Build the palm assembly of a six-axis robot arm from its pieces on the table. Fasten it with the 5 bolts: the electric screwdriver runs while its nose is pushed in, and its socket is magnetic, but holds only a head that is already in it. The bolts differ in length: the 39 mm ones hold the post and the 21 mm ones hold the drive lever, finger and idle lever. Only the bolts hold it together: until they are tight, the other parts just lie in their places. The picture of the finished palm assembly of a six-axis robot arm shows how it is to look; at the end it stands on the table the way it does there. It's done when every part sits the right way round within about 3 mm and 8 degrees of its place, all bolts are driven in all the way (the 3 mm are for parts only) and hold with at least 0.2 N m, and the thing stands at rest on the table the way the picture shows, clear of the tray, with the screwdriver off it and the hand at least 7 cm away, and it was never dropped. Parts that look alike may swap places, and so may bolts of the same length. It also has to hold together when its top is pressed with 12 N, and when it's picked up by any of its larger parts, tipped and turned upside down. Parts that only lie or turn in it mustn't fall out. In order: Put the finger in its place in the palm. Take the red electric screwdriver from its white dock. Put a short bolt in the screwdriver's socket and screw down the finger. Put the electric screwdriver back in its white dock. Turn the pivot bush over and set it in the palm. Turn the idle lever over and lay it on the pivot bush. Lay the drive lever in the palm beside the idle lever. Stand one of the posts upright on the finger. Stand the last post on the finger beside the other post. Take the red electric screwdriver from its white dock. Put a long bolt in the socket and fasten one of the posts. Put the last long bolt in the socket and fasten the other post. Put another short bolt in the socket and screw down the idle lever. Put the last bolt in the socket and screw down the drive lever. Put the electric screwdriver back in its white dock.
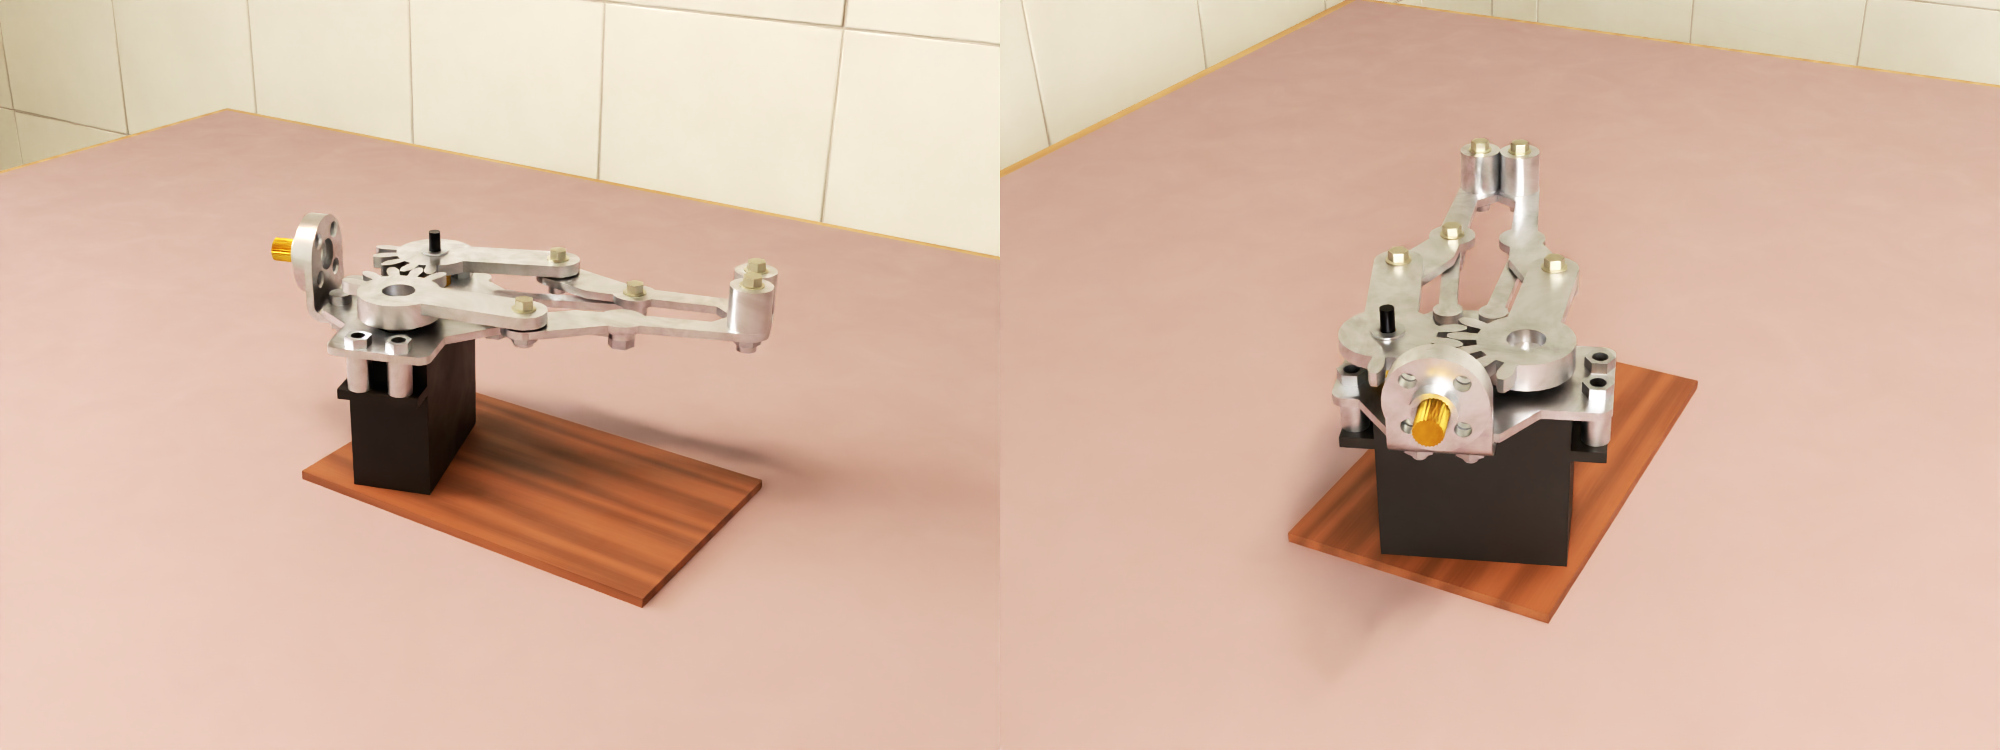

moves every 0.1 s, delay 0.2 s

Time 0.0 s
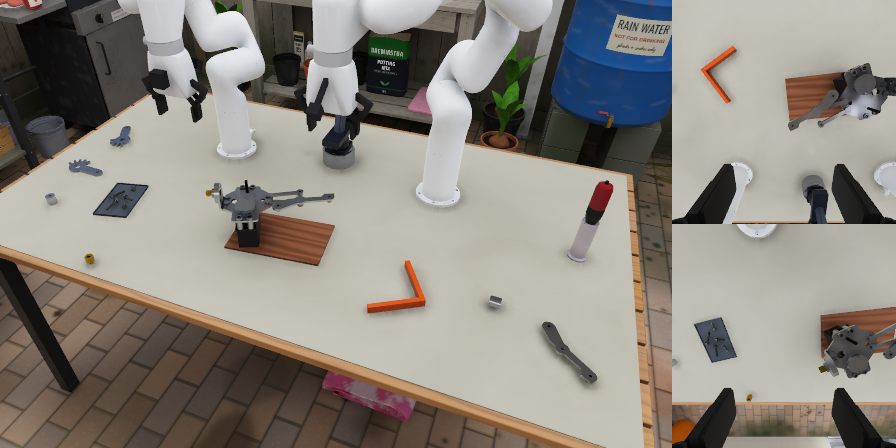C539 R409645532500600500593500463089e392587637 L501638499500600500407500537089e595580549

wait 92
R499501500500502500460 L502501498500498500460
R495505502500508500460 L509504493500492500460
R491510504500515500460 L516507488500485500460
R487514505500522500460 L523510484500478500460
R485516505500526500460 L527512481500475500460
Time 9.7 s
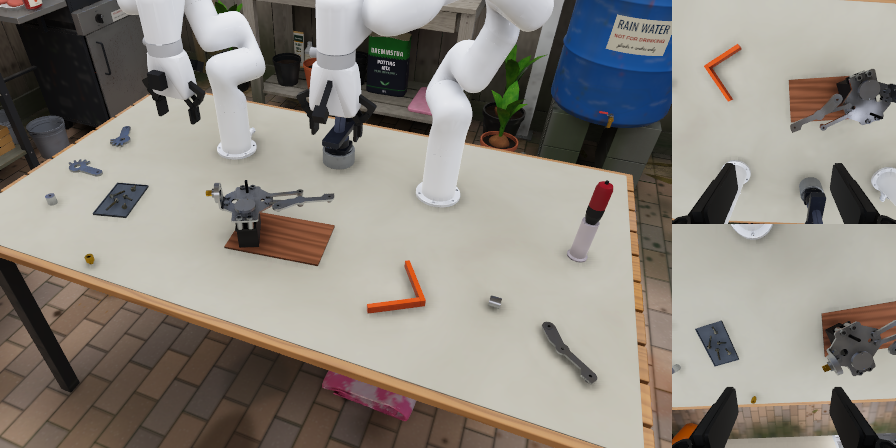C539 R407648533500600501588500452077e393587638 L504639497500600500403500525078e597580549

R484517506500528500460 L529515478500474500463
R483517506500528500460 L529516478500473500500
R484516506499526500466 L528515479500474500500
R483517507499527500500 L528515479500474500500
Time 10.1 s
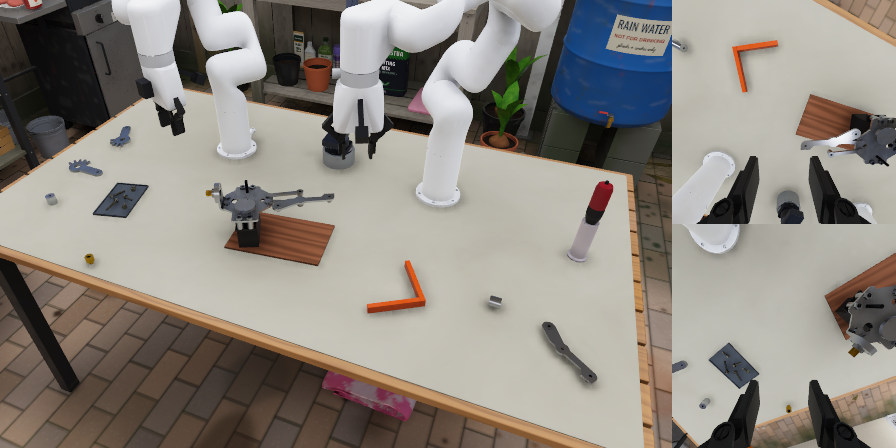C539 R400655535500600501562501421040e397587641 L517646488500600500401500486041e601581553

R482517508500529500500 L528515479500473500500
R481518508500530500500 L528515479499473500500
R482517507500528500500 L527515480499474500500
R482517506500527500500 L527515481500474500500
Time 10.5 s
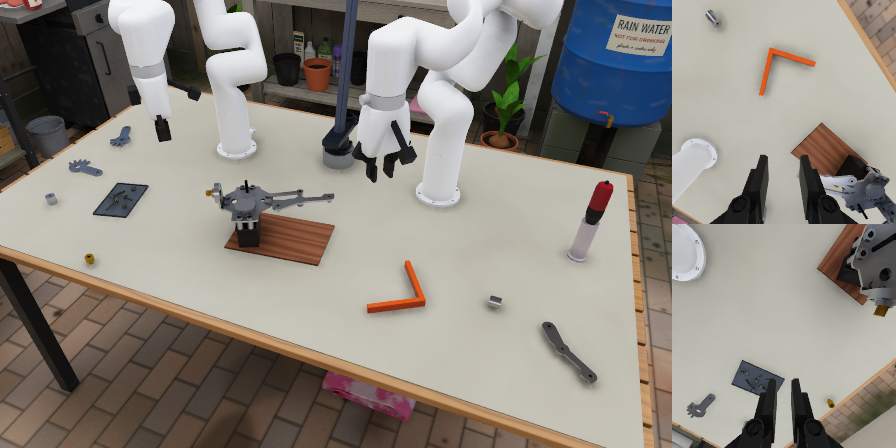C539 R393662538501600500522500403015e402586643 L529652478500600500415500447032e601581557

R482515506500527501500 L527514481500474500500
R482516508500528501500e508498500 L529515479500473500500
R485515508499527500500 L528515479500474500500
R485517508500527500500 L529514478499473499500
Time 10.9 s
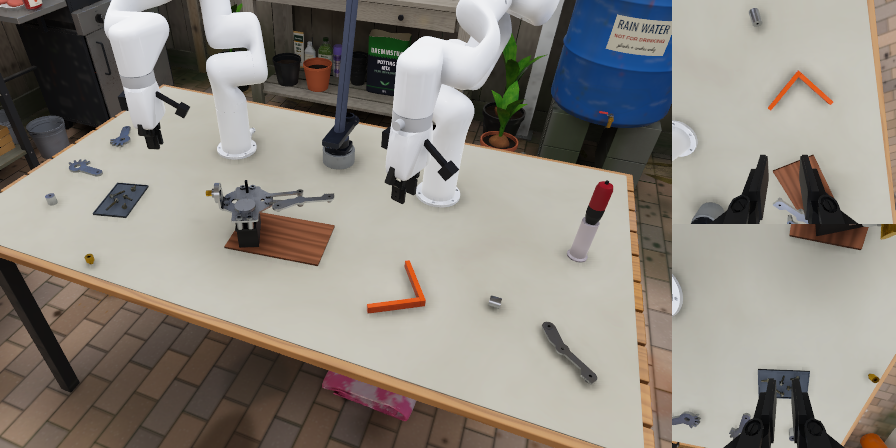C539 R385669541500600501481501402015e407585643 L541659470500600500442500418032e598581558

R485516506500526501500 L528514479499474499500
R484517507500528500500 L528515479500473500500
R482516507499529500500 L529515479500473500500
R481516507500529500500 L528515479499473500500
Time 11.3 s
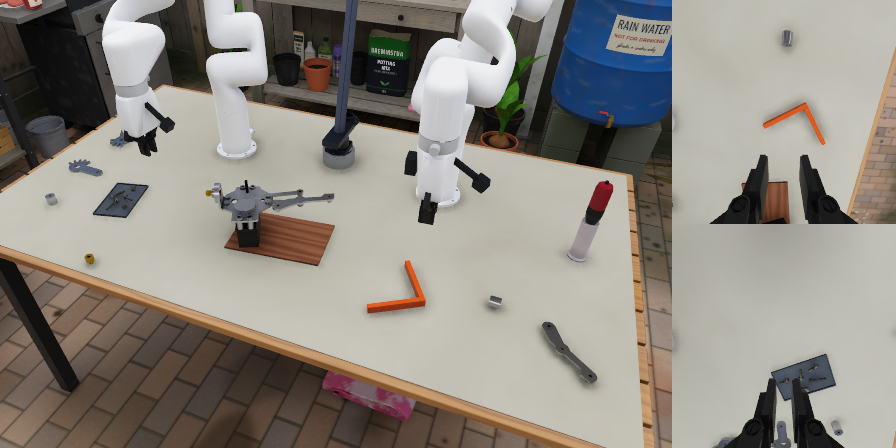C539 R378677544501600501442501418015e410583640 L553665461500600501480501402032e593579556

R483516506500528500500 L527516480499474500500
R483517506500528501500 L528516479499474500500
R482516507500527501500 L526514480500474500500
R482515507500527500500 L528513479500473500500
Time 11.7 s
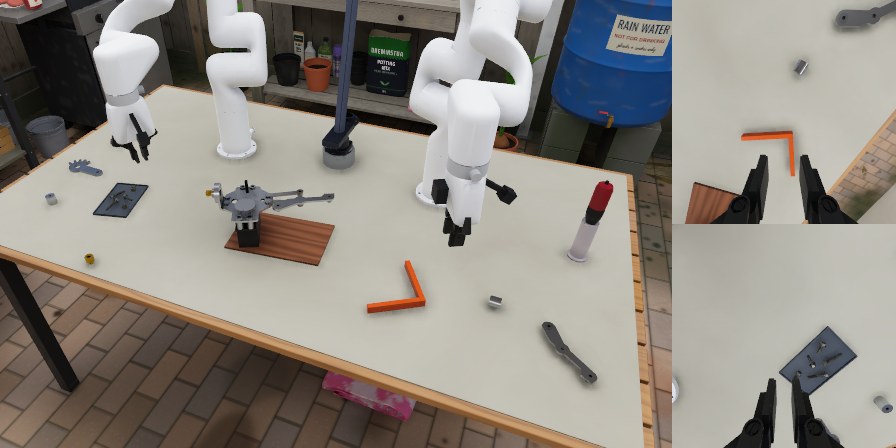C539 R370684547501600500413501451015e413580634 L566672452500600500520500402032e586578551

R483515506500527500500 L527514480499474500500
R483517505500528501500 L529516478499473500500
R483518506499528501500 L529516477500473500500
R483518507499528501500 L529514476500473500500
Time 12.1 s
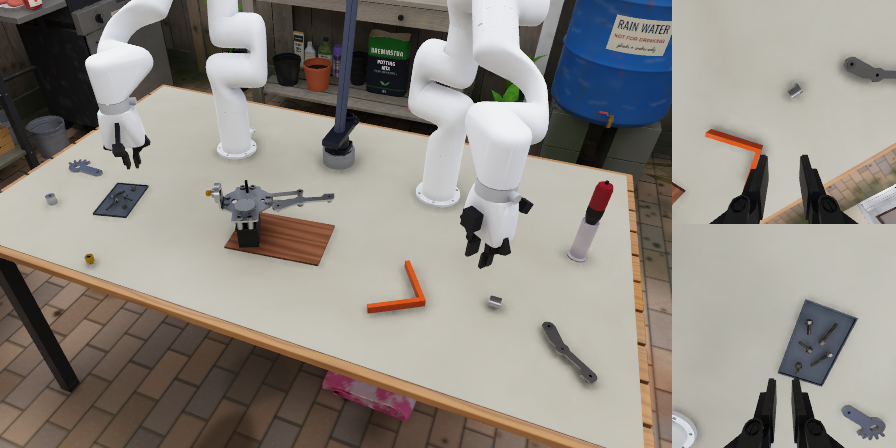C539 R363691549501600500400501491015e414578625 L578679442500600500558500419032e577578541

R483517507500527500500 L530514476499472499500
R485514505500522500500 L528514478499473499500e478512469
R490509504500515500500 L528514480500474500500
R496504502500507501500 L527513480500474500500
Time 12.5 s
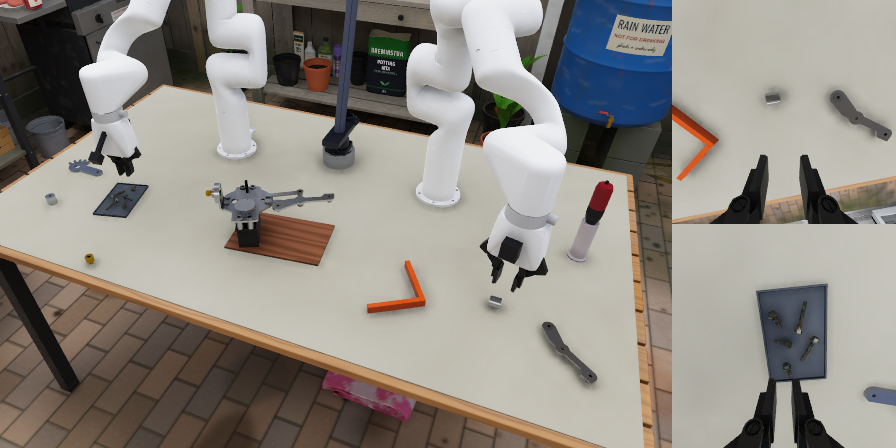C539 R355698552501600500405501530015e413577615 L591685432500600500587500450032e567582527

R499501501500502501500 L527514480499474500500
R500500500 L526514480499474500500
L528514481500473500500
L528514481500474500500
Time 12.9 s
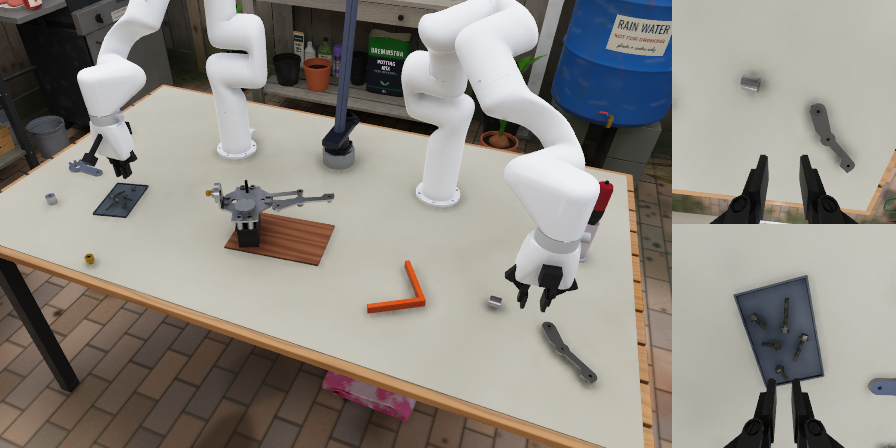C539 R354699553500600500407500537015e413577614 L603691423500600500599500488032e562590513

R500500500 L529515479499474500500
L529515478499474500500
L527514479499475500500
L522511482500478500500
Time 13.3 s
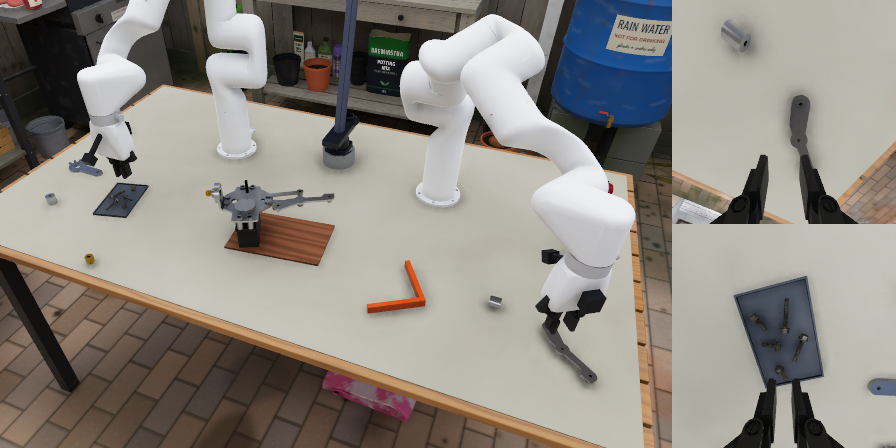C539 R354699553500600500407500536015e413577614 L616697414500600500596500528032e564600500

L515508490500486500500
L508504495499493500500
L503501498
Le496502499
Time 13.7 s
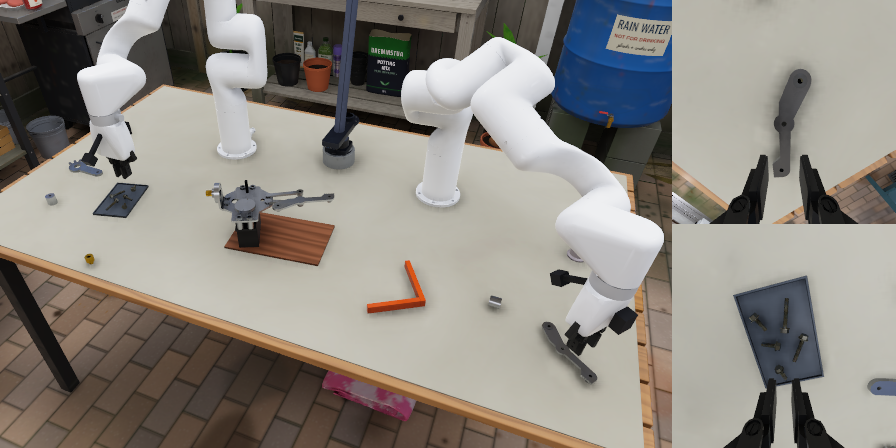C539 R354699553500600500407500536015e413577614 L623701409500600500587500550032e567607494

hold
L499500500500500500500
hold
L500500500
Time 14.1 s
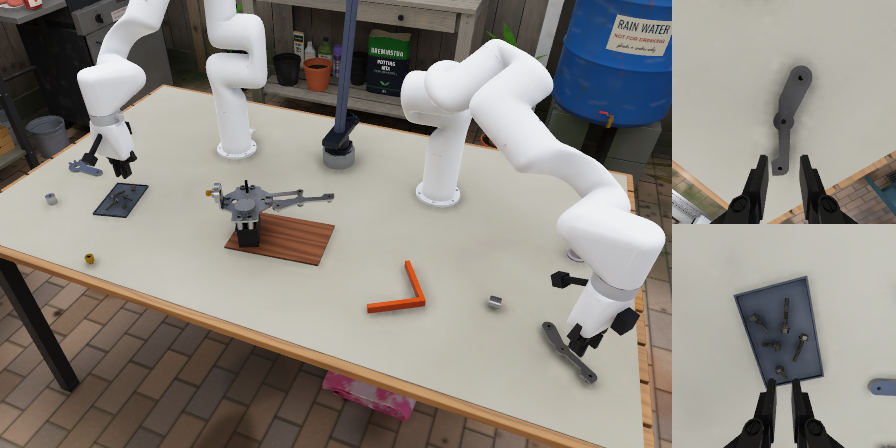C539 R354699553500600500407500536015e413577614 L623701409500600500587500550032e566608493

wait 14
L501502500
L502508500
L502516500499500499500
L500523500
L498524500
L500519501
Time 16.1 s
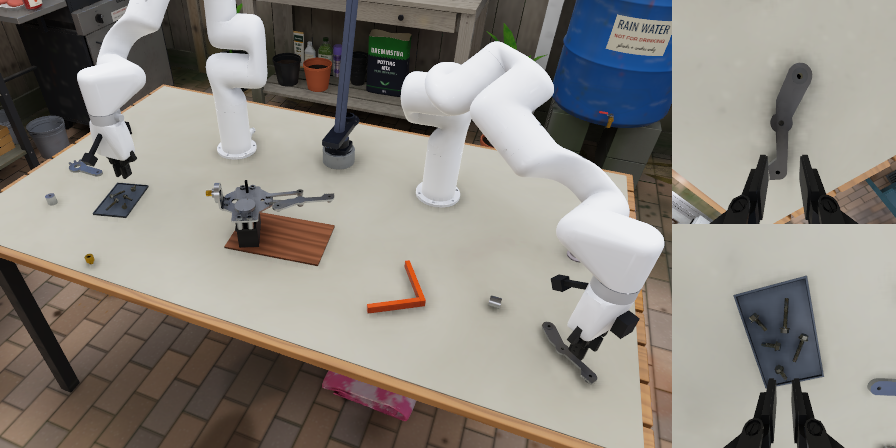C539 R354699553500600500407500536015e413577614 L624706409501600499587500550032e566610492

L500511500499501500500
L499506500
L499503500
hold
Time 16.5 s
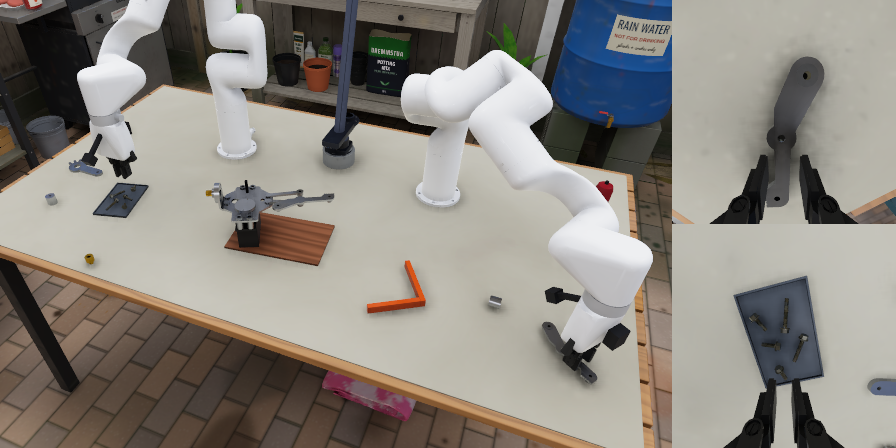C539 R354699553500600500407500536015e413577614 L623713409500600499587500549032e567612491

hold
hold
hold
hold
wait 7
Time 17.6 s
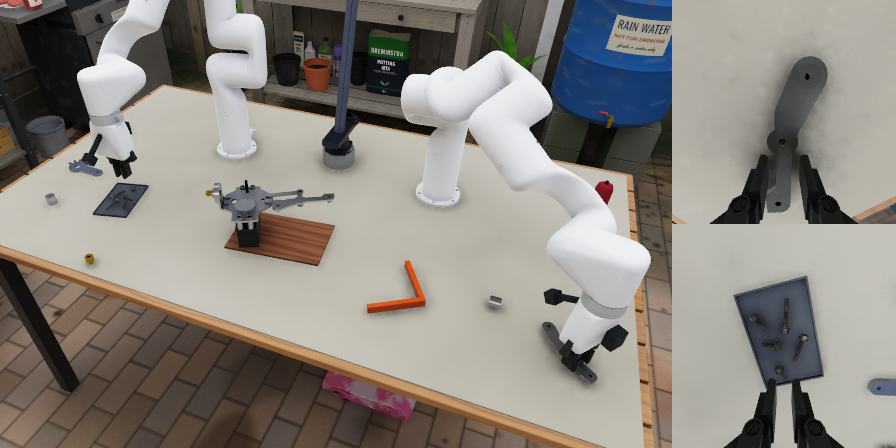C539 R354699553500600500407500536015e413577614 L623714409501600499587500549032e567612491

hold
hold
hold
L500500500500500500468
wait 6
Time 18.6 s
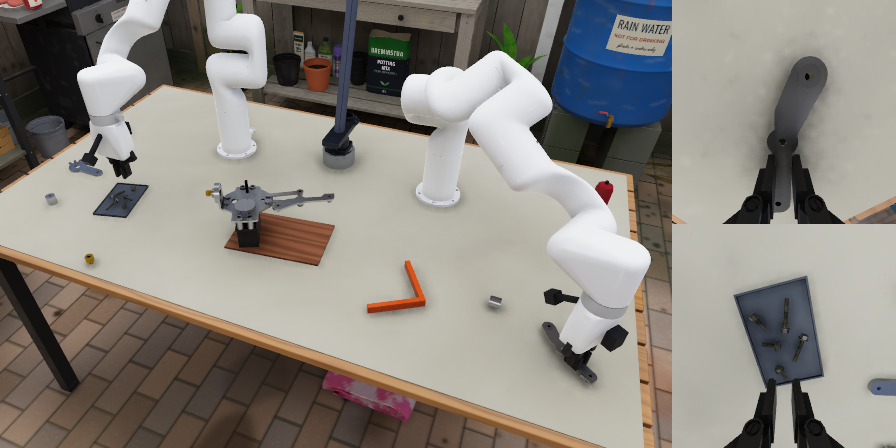C539 R354699553500600500407500536015e413577614 L623714409501600499587500549015e567612491

hold
hold
hold
hold
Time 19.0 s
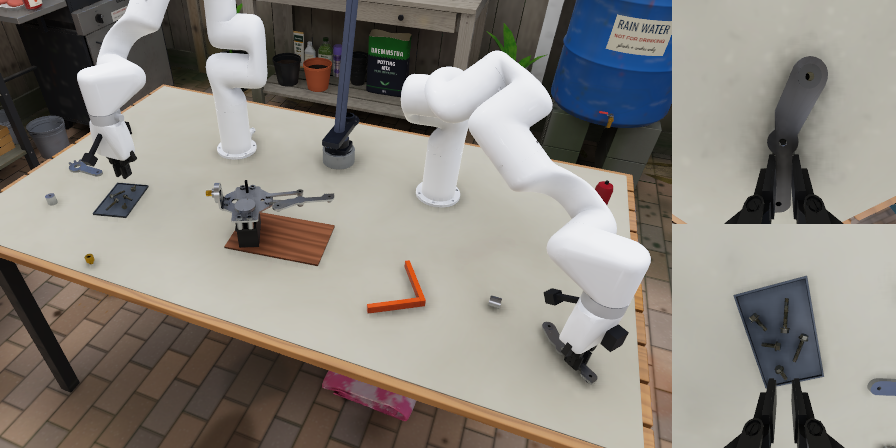C539 R354699553500600500407500536015e413577614 L623714409501600499587500549014e567612491

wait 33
L500497500
L500490500
L501482500
L501478500
L500481501
L499488500
